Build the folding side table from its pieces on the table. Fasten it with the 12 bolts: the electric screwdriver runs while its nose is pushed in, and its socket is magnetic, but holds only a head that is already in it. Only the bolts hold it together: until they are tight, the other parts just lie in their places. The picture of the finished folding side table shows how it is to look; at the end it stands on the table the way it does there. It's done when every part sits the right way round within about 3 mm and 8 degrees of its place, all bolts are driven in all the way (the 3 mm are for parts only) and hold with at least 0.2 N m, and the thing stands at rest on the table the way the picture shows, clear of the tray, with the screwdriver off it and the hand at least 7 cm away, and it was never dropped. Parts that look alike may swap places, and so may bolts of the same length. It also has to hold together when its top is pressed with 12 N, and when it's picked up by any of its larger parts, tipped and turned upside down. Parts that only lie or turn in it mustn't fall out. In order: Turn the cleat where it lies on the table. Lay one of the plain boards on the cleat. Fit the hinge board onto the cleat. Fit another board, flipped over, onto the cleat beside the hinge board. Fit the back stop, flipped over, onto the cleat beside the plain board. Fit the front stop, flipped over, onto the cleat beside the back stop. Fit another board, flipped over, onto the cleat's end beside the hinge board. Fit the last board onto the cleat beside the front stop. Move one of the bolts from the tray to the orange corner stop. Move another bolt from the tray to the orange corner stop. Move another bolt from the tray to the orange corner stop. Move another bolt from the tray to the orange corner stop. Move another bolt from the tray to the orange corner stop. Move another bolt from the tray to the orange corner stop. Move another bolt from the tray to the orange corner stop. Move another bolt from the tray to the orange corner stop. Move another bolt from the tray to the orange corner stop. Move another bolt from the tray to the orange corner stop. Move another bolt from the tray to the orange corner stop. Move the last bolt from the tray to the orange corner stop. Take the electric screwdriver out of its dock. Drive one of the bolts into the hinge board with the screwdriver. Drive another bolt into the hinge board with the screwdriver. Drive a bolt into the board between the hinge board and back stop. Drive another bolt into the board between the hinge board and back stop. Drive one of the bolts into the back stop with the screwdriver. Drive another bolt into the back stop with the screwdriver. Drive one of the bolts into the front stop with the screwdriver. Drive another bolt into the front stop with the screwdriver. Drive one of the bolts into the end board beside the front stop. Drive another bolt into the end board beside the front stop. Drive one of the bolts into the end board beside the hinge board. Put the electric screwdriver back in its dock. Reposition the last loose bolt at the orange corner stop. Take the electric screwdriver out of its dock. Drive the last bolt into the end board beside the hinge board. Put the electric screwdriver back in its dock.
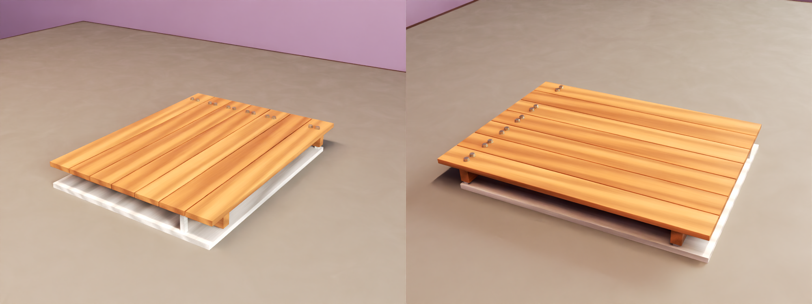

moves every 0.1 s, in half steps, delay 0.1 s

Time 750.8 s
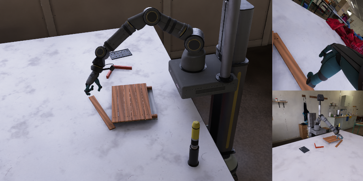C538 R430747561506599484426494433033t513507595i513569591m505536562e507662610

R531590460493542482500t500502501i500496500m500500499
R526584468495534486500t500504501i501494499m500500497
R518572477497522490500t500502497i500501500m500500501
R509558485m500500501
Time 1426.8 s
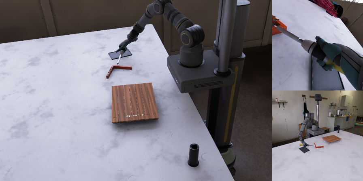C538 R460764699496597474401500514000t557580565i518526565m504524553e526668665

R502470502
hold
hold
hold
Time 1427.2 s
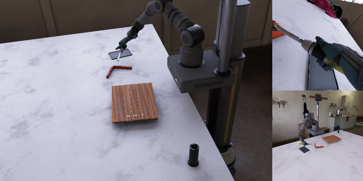C538 R461760699496597474401500514000t557580565i518526565m504524553e526665664

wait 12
R500492498
R500484494500498498500
R501472480498492494500
R501464458497486490500
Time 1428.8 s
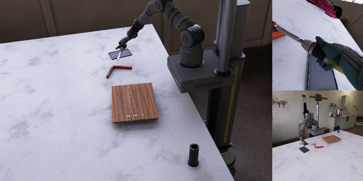C538 R461759699497597474401500513000t557580565i518526565m504524553e527665664

R503462434495478484500e483466459
R502466414495472480500
R501474398496466476500
R502480388498464474500
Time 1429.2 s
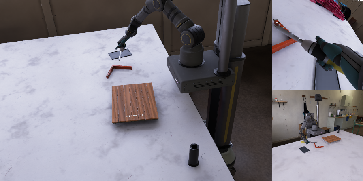C538 R461753687509596472400510500000t557580565i518526565m504524553e524659657

R502482384500462472500
R502478380502462472500
R502474378506464470500
R503470373508464471500
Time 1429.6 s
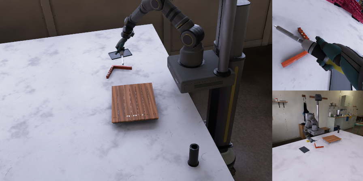C538 R462751672526594476404522483000t557580565i518526565m504524553e521655650

R503468371512466471500
R505468369516466473500
R505468369520468475500
R505468367524468476500
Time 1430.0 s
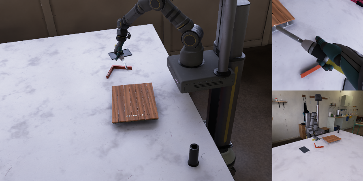C538 R463746652543589488413538468000t557580565i518526565m504524553e519650638

R505470363527468478500
R504470359531470480500
R504468357533470486500
R504466355535470490500
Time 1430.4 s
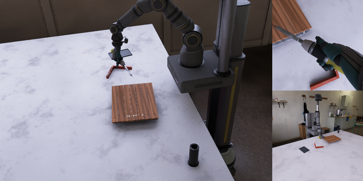C538 R465742632554584509424553461000t557580565i518526565m504524553e520646624

R506464355538472495500
R508466357538472499500
R510468359538474505500
R513468361537474510500
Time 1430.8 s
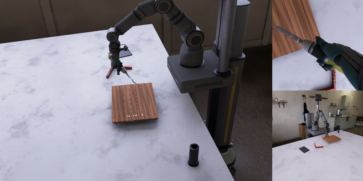C538 R466736608552577537433564462000t557580565i518526565m504524553e524643608

R513468361537476516500
R513468361535476520500
R512468359534476526500e539506421
R512468359530476530500
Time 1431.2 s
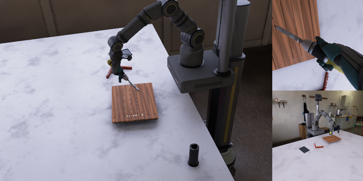C538 R467732590542572555432565466000t557580565i518526565m504524553e528643599

R512468359526474534500
R515470361523474539500
R517472365519474541500
R517476371515476543500
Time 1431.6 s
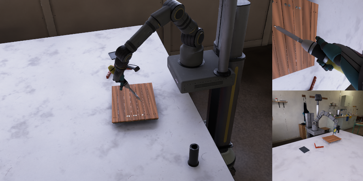C538 R468728569521568570426558466000t557580565i518526565m504524553e534645587

R517486393511480537500
R512500417506484530500
R506510447501490518500
R502514474
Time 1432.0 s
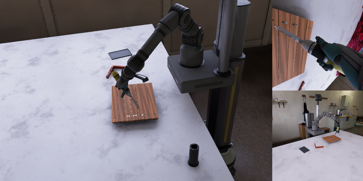C538 R470726552499565576419544461000t557580565i518526564m504524553e540648578

R497510490
R498506498498498502500
hold
hold
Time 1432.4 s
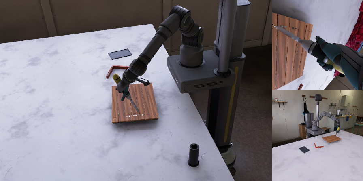C538 R469728550497565576419543460000t557580565i518526564m504524553e540649576

hold
hold
hold
hold
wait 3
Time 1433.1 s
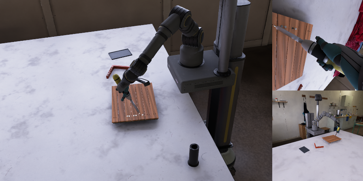C538 R469728550496565576419542460000t557580565i518526564m504524553e540649576

hold
hold
hold
hold
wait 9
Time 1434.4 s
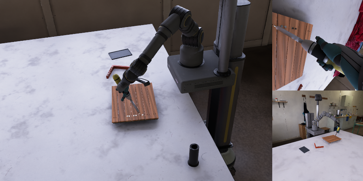C538 R469728550496565576419542460000t557580565i518526564m504524553e540649576

hold
hold
hold
hold
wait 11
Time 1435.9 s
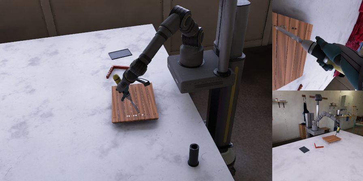C538 R469728550496565576419542460000t557580565i518526564m504524553e540649576

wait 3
R502498502
R506502500
R510506499
R508510497
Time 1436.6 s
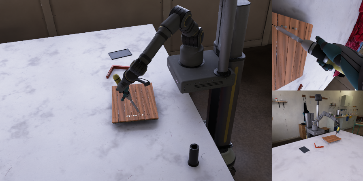C538 R470728550496565576419542459000t557580565i518526564m504524553e540649576

R506510500
hold
R500504500
hold
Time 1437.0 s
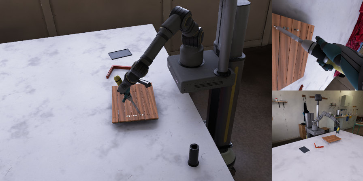C538 R471730550496565576419542460000t557580565i518526564m504524553e541649576

R496502500
R496500502
R494500502
hold
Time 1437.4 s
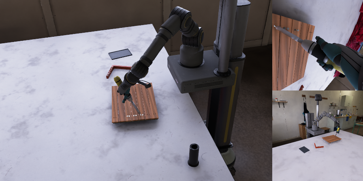C538 R470731549496565576419542460000t557580565i518526564m504524553e540650576

R494500502
R494500502
R500496502500500504500
R514486495505500516500
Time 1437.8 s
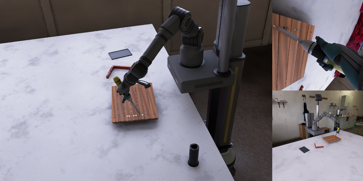C538 R470731550496565576419542460000t557580565i518526564m504524552e540650575

R531478490508500530500
R545474485513502537500
R551474482515502541500
R555476482515500543500
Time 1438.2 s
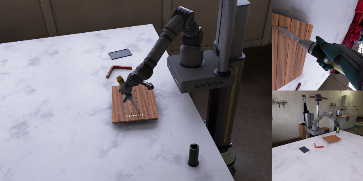C538 R474728548488561579414533462000t557580565i518526564m504524552e547649573

R555480480515500543500
R557482478515500543500
R551484480513500539500
R537490485
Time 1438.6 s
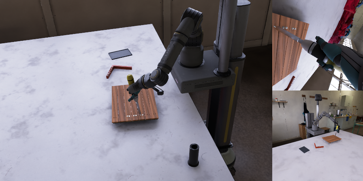C538 R481725546477551583409518464000t557580565i518526564m504524552e554650570

hold
hold
hold
hold
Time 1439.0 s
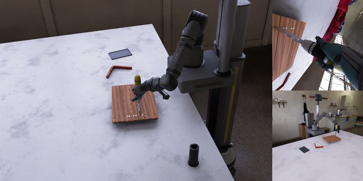C538 R485724544471544585407509464000t557580565i518526564m504524552e558652568

hold
hold
hold
hold
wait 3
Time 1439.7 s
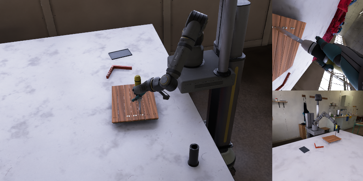C538 R485724544471544585407509464000t557580565i518526564m504524552e558652568

hold
hold
hold
hold
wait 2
